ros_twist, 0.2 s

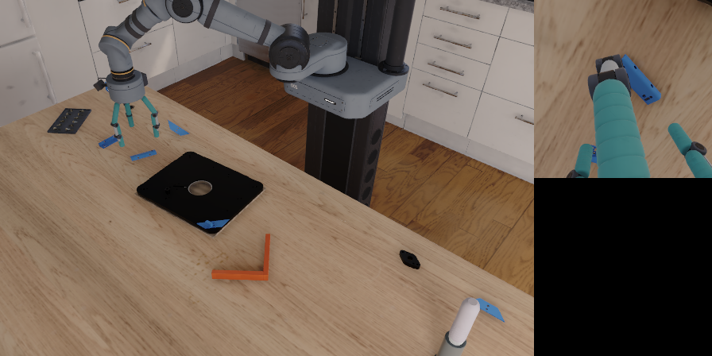R 509 -362 822, -1 0 -100, 35 94 0, 108. Base. Camera 1124 757 1651, -56 -52 -64, -68 74 0

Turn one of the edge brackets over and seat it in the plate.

twist: {linear: {x: 0.000, y: 0.000, z: 0.000}, angular: {x: 0.00, y: 0.00, z: 0.00}}
gripper: {position: 0.108}
cmd_vel: {linear: {x: 0.000, y: 0.010}, angular: {z: 0.00}}
